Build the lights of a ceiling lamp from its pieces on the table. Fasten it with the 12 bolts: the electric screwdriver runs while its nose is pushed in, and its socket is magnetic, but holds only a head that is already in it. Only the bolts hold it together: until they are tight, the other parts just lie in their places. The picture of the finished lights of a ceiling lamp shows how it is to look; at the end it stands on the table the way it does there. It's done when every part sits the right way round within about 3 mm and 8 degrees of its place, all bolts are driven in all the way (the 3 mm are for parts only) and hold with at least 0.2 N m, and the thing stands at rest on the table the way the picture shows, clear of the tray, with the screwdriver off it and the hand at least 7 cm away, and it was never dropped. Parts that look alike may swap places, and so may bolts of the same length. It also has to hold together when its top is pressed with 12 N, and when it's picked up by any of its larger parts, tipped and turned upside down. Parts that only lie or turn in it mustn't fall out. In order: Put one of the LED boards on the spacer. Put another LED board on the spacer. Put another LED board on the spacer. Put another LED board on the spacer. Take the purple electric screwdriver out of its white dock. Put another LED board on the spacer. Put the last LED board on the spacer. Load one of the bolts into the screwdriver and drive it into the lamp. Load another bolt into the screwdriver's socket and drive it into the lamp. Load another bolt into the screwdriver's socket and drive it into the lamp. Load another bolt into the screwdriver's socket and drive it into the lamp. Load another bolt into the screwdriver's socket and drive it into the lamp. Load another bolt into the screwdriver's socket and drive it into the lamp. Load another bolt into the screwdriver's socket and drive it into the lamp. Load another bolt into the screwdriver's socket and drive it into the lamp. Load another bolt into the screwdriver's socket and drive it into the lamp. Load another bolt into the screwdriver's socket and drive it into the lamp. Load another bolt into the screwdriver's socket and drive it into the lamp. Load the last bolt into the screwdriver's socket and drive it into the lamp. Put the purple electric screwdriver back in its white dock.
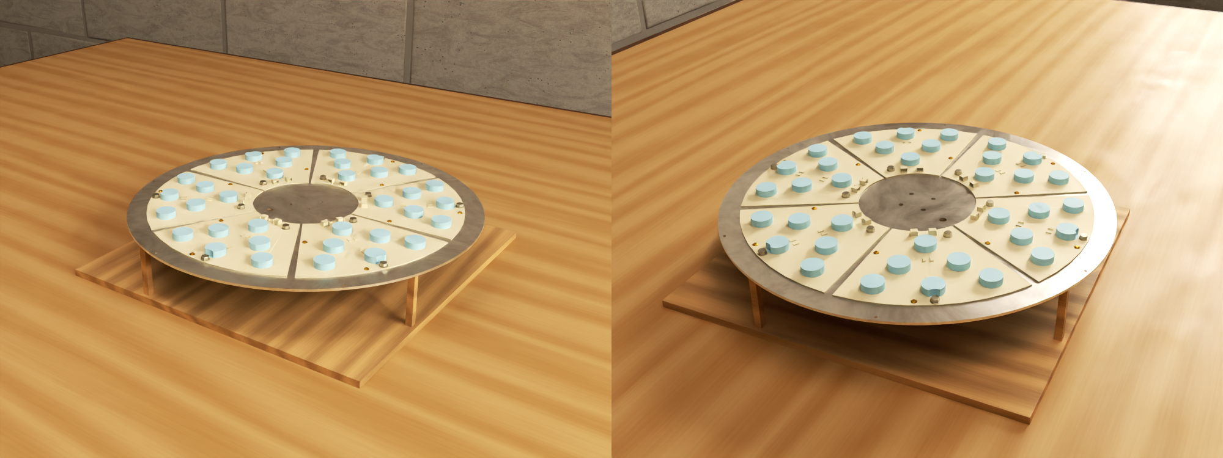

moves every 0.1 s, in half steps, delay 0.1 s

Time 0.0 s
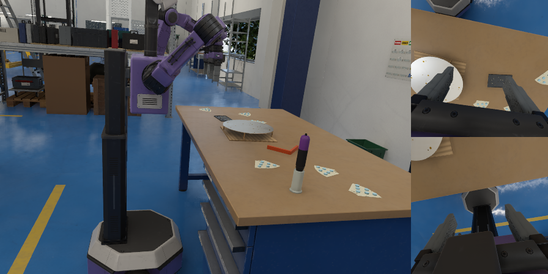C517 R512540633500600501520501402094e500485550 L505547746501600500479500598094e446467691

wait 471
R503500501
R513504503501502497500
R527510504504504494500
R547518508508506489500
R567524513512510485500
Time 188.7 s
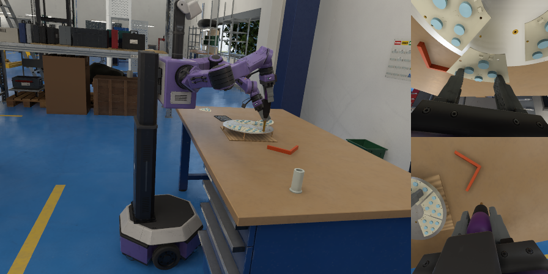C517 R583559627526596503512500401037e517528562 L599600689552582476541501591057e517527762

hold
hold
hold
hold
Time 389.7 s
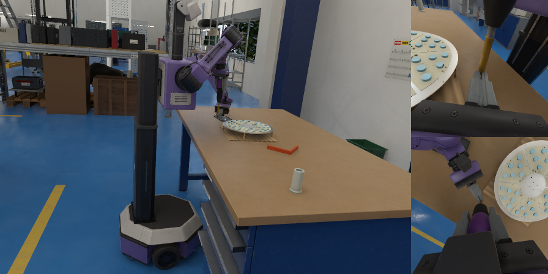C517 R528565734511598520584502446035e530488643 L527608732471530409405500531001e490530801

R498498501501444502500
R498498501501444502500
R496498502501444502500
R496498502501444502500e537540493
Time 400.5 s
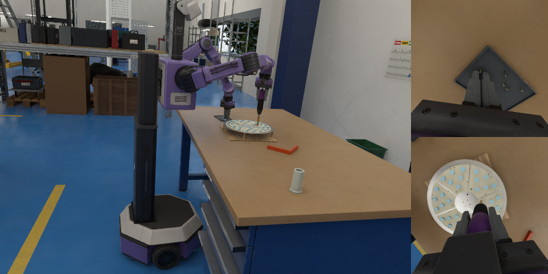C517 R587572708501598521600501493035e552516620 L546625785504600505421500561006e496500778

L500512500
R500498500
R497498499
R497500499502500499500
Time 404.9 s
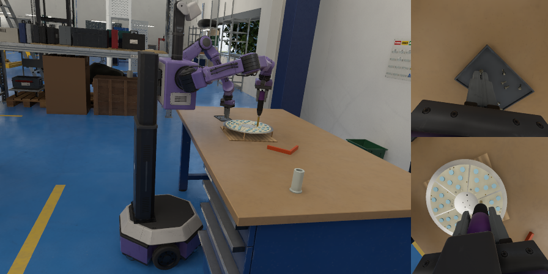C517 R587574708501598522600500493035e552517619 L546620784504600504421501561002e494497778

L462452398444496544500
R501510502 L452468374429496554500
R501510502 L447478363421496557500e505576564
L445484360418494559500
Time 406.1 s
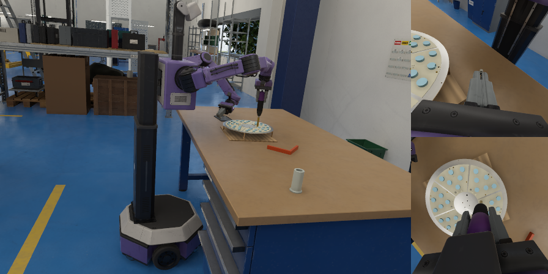C517 R588575708501598521600500493035e552518619 L526608733449536422416500554002e499528793

R500508500 L496498488
hold
hold
R502508499
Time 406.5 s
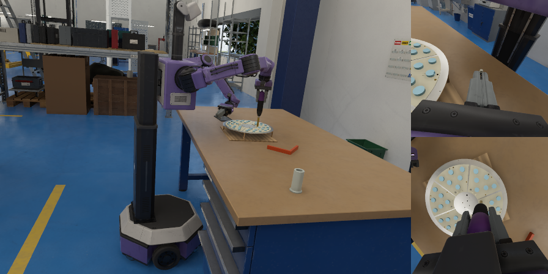C517 R587575708501598521600500493035e552518619 L526608732449531420416501554002e499530793

hold
R500508500
L502500499
hold
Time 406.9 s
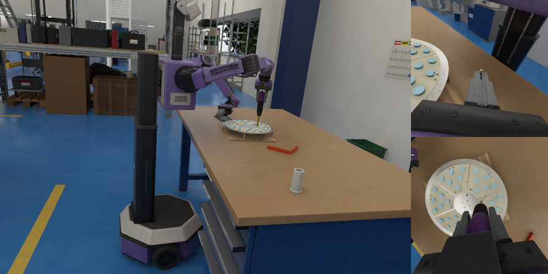C517 R587575708501598521600500493035e552518619 L526608732449531420416501554002e499530793

R498508501
hold
hold
R500508500
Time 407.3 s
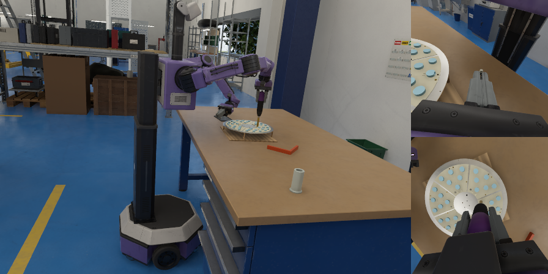C517 R587575708501598521600500493035e552518619 L526608732449531420416501554002e500530793

hold
hold
hold
hold
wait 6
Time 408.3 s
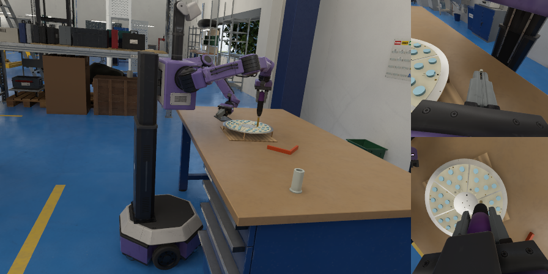C517 R587575708501598521600500493035e552518619 L526608732449531420416501554002e500530793

hold
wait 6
R498484501
R499444503
R492410506
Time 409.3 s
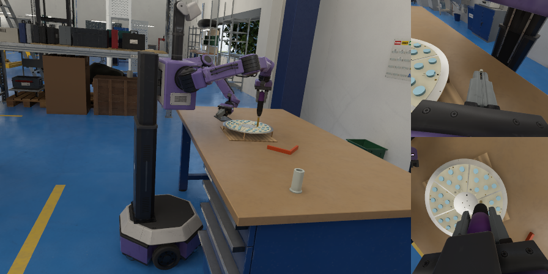C517 R587574708501598521600500493035e552517619 L526608732449531420416500554002e500530793

R479392513e482454513
R451404522
R417438539
R389470551
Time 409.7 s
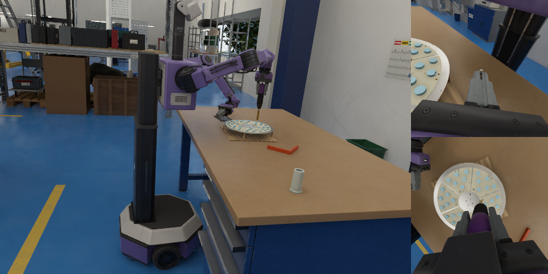C517 R585562709501598521600501493035e550512621 L526608732448531420416500554002e500530793

R371488556e484466521
R361496558
R355498559498500501500
R352498561e479464547
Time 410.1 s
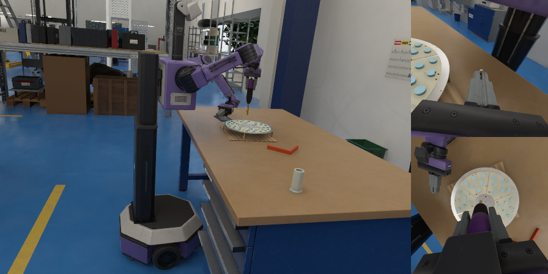C517 R568559717501598521600500493035e547506623 L526608732448531420416500554002e500530793

R352498561
R353498563
R355500564
R368506557500500500500e467472568
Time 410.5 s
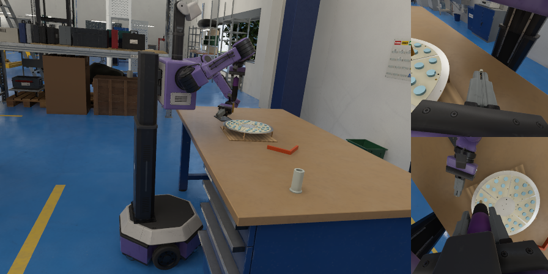C517 R546559726501598520600500493035e543500631 L526608732449531420416500554002e500530793

R389516547
R421520531
R454520516
R480516505
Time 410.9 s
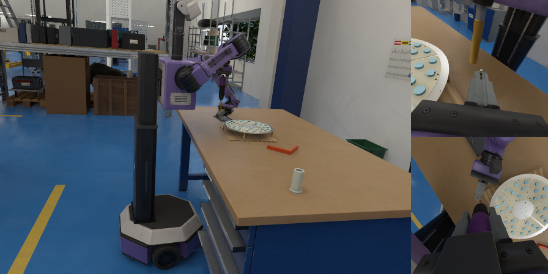C517 R527561734501598520600500493035e538496641 L526608732449531420416501554002e500530793

R494512501
hold
hold
hold
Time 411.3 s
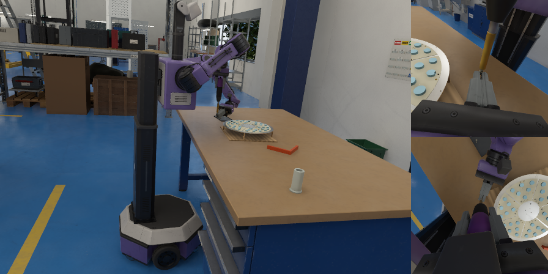C517 R526563735501598520600500493035e538496641 L526608732449531420416500554002e500530793

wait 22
R500500500
R503502501
hold
R503502501
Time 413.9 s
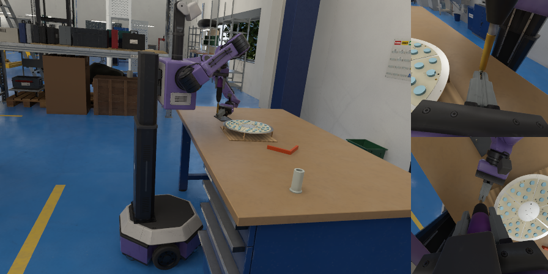C517 R526564735501598520600500493035e538497641 L526608732449531420416500554002e500530793

hold
R502500499500502500500
R501500502500516500500
R501500502500532500500
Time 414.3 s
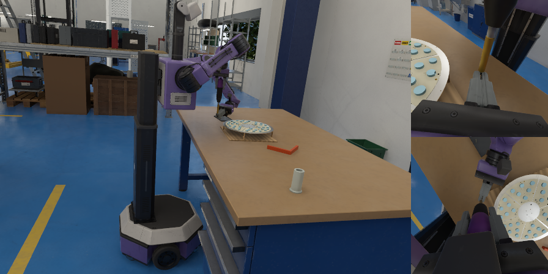C517 R526564735501598520600501493035e539497642 L526608732449531420416500554002e500530793

R500500500499546498500e473474509
R499500498499554498500
R501498493501556497500
R504498491502556499500
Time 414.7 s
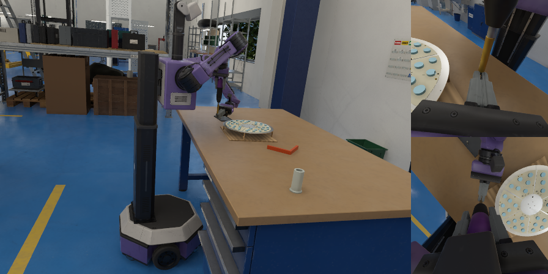C517 R526564735505598519597500474035e535494643 L526608732449531420416500554002e500530793

R507498492500556500500
R507498496500556500500
R507498501497556499500e463476521
R504498503499556498500
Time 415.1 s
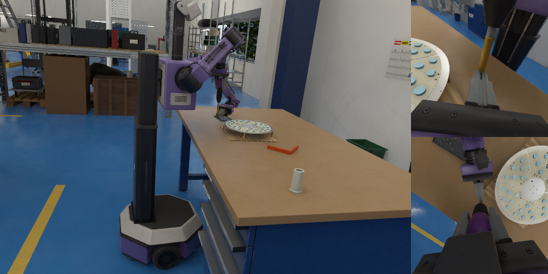C517 R528564734511598517583501444035e528488644 L526608731449531420416500554001e500530793

R501498502499556498500
R499498498499556498500
R500498496501556497500
R500498496501556497500
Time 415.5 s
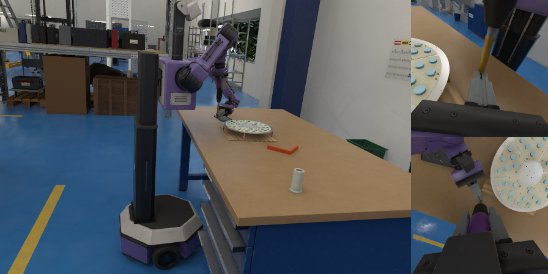C517 R528564735515598513566500425035e524485647 L526608732449531420416500554002e500530793

R502498495502556499500 L500498500
R502498495500556500500e463486521
R503498496500556500500
R502500495499552498500
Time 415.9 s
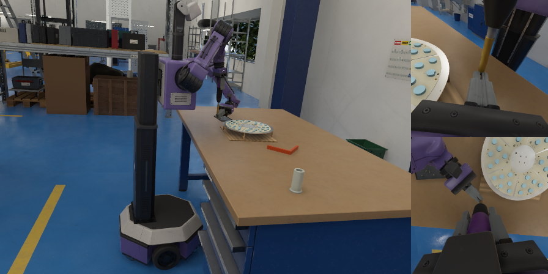C517 R529564734519598508538500408035e516482651 L526608732449531420416500554002e500530793

R501500497499532498500
R499498498500510500500
R499498498499496498500
hold
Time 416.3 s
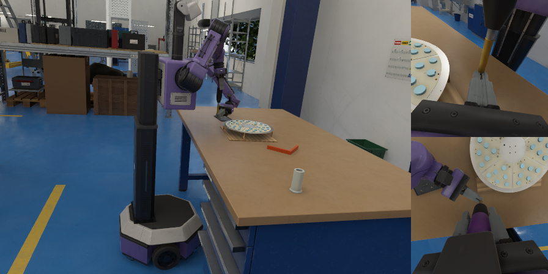C517 R529565734520598504522500402035e513481652 L526608732449531420416500554002e500530793

hold
hold
hold
hold
hold
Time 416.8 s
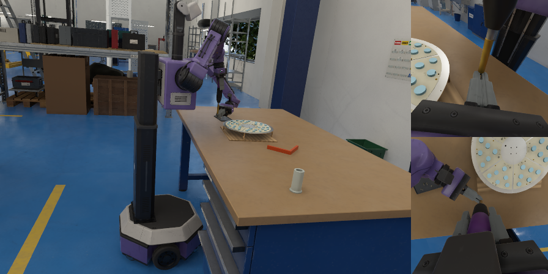C517 R529565733520598505525500403035e514481652 L526608732449531420416500554002e500530793

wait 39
L497500499500500500514
L497500499500500500509
hold
L505500506
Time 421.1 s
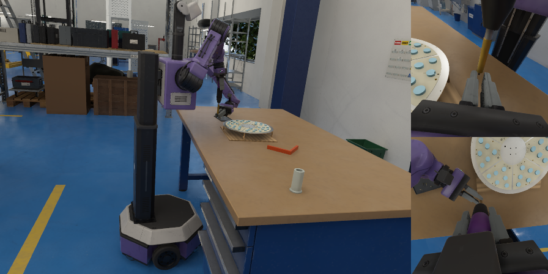C517 R529565733520598504525499403035e513481652 L526608732449531420416500554011e500530793

L513502516
R502490499501500502500 L522504538505508497500
R503482496 L527508563512520492503
R521480483 L526510588522540482500
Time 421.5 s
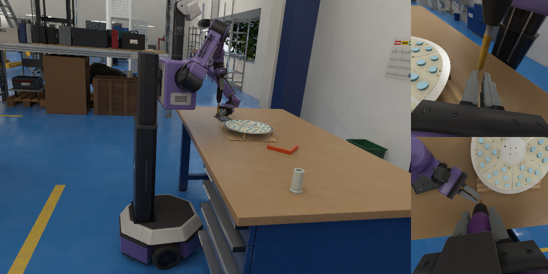C517 R529564733520598505525499403035e514481652 L528608736447533422417500556012e500531792

R547484465e526498462 L521512604530558471497
R576494442 L517512614535572462500e522472464
R599500426 L516512622536582455500
R612506415 L520512624531586451500
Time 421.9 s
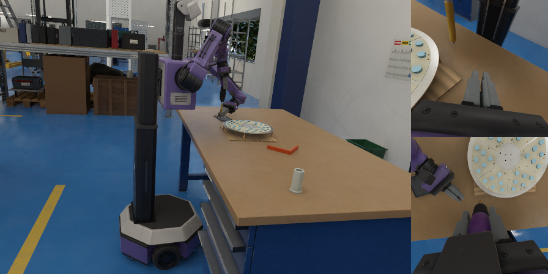C517 R536563729520598505525500403035e516481648 L530610750435550443435502576008e503529788

R617508412 L523512627528586448500
R618508409e548514422 L525510626521586445500
R619508407 L527510625516586443500e461460529
R619508407 L531508625508588440500
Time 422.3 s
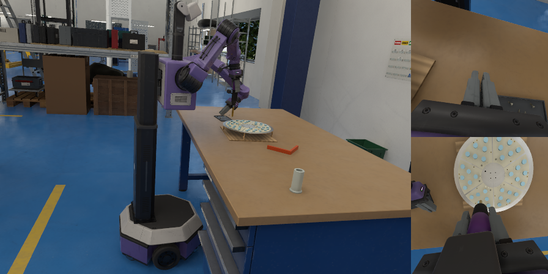C517 R553564716519598505525500403035e523482637 L533613769435574481474502596008e503523786

R618510409 L534508622503588440500
R615510413 L536506616496588439500
R613508417e539530440 L536506612490586440500e399502584
R593518431 L535504605482586442500
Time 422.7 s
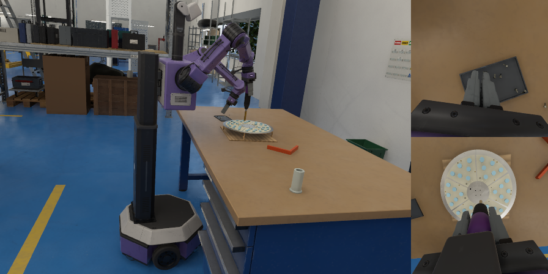C517 R572566702519598505525500403035e530486626 L538615787458591506518502598008e494518794

R567530451 L535504601477586445500
R538536472 L533512593472582449500
R516530487 L530524586471576456500
R504518496 L521536568478558466500
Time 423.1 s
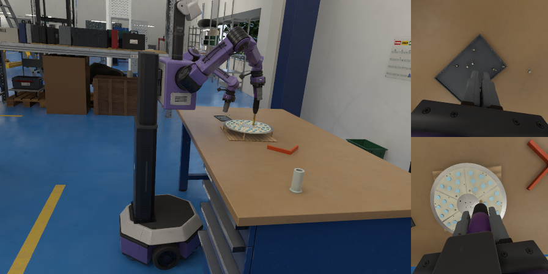C517 R582570695519598505525500403035e535490620 L543616802488599506558503581008e478522806

R499510498 L512540546
R499504498502500499500 L506534521495518489500
hold
hold
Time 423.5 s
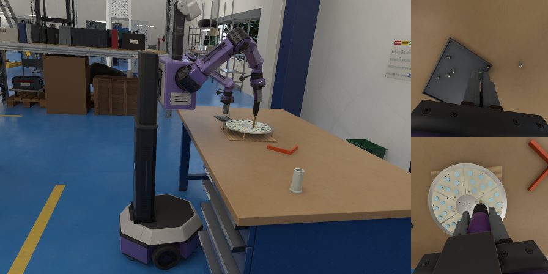C517 R582572694520598505525500403035e536491620 L546622810499600500573501568008e471529811

hold
L498500501
hold
hold
hold
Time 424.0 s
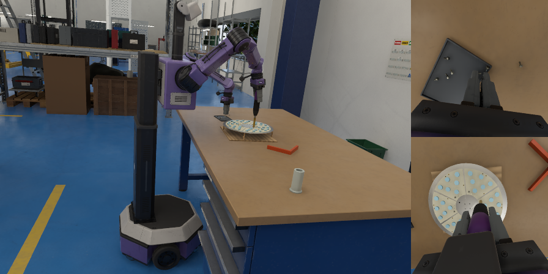C517 R582572694520598506525500403035e536491620 L546622810500600500574500568008e471529811

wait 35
L500502500500500500492
R498498496 L500506500
R497500495 L497512499
R496500493 L497516499
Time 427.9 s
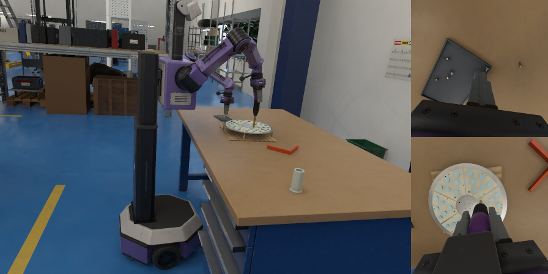C517 R582572694520598506525500403035e536491620 L546622810500600500574501568000e471529811

L496518500
L497516499
R496498497498500501500 L497512499e497512504
R497500499 L495508494
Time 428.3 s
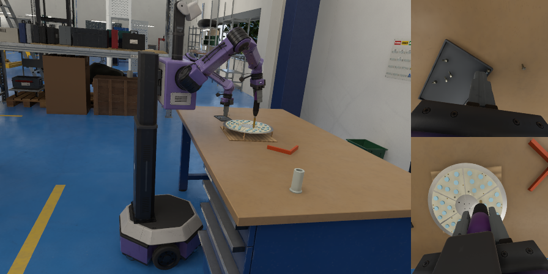C517 R582573694520598506525501403035e535491619 L545625810500600500574501568000e472530811

R498500501 L487504488
R499502503 L479504481
L475504477
R500500500 L473502478
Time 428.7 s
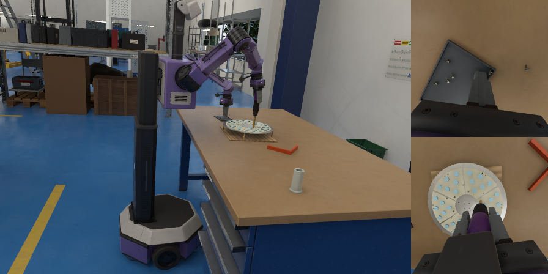C517 R582573694520598506525501403035e536490620 L544626808500600500574500568000e469531812

L476500479
L481494485
L489490492
L496488497
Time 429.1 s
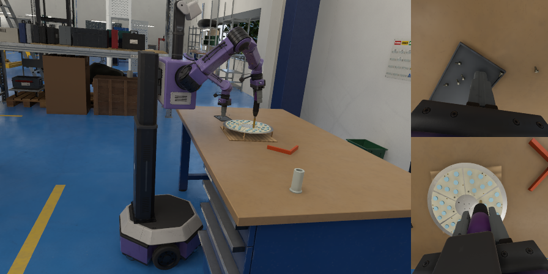C517 R582573694520598506525501403035e536491620 L540625805500600500574500568000e467530813

hold
hold
hold
hold
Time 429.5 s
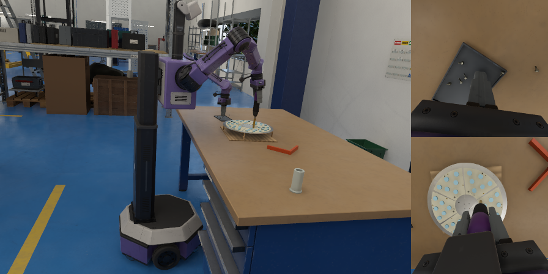C517 R582573694520598506525501403035e536491620 L540624805500600499574501568000e466530813

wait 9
L499494498
R500498500 L499484498
L499472498499490498514
R499500498 L500466500498466496508
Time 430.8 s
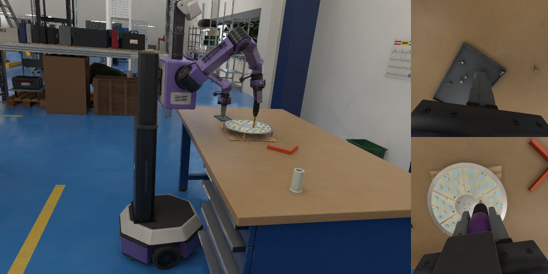C517 R582573694520598506525501403035e536491620 L540623805500600500574501568000e466530813

R499500498 L503468501495440494500
L506474504494420492500
L508482503495406489500e483492502
L509490504495400489500
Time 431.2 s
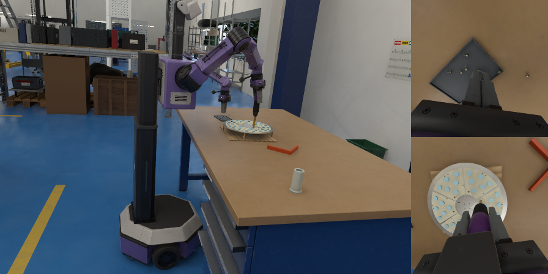C517 R582574694520598506525501403035e536491620 L541618805504600498546500589006e463527813

L509494504497398490500
L507498505497398490500
L508498507501398488500e496488497
L508502507501396488500
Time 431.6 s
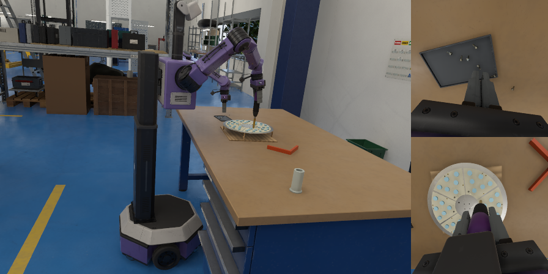C517 R582574694520598506525501403035e536491620 L542618806509600500501500600006e462526813

L508508507503398487500
L509514509504402489500
L506522508504416491500e524486490
L505530506504440494500
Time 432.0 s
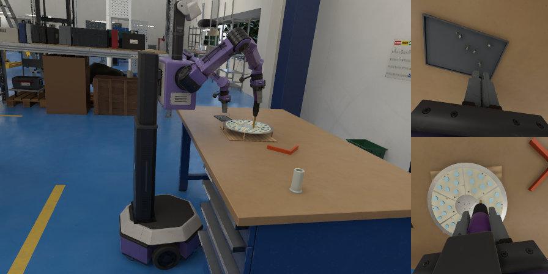C517 R582574694520598506525501403035e536491620 L544619807513599507451500587006e463524812

L502532504
L501524502501484497500
hold
hold
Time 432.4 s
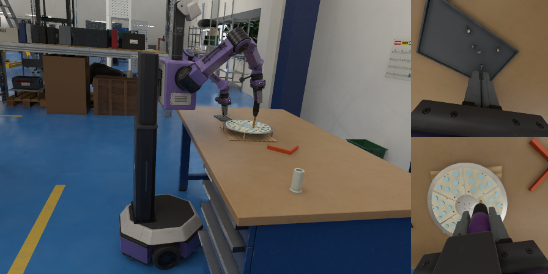C517 R582574694520598506525501403035e536491620 L544624807514598511434501575006e467523811

hold
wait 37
L500500500502500499500
L500500500506500495500
L499498498512502487500
